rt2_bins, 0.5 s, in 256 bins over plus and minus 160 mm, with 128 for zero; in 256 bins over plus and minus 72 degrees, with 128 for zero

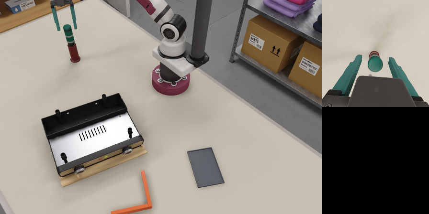R 245 -409 190, 15 25 -96, 87 -50 0, 60. Camera 692 695 970, -44 -48 -76, -75 66 1

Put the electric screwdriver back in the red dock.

0 129 127 157 128 128 128 63
